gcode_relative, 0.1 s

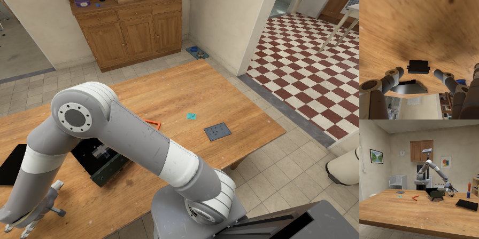R 369 600 51, 40 34 -85, -65 76 0, 73, tips 0 -50 176, 30 125 157, 0 47 178, -30 124 157. Base. Camera 8 125 782, 56 -26 -79, -42 -91 0

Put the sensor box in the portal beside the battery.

G91 G1 X2.0 Y1.0 Z-3.3 A0.0 B0.0 C0.0 S73.7
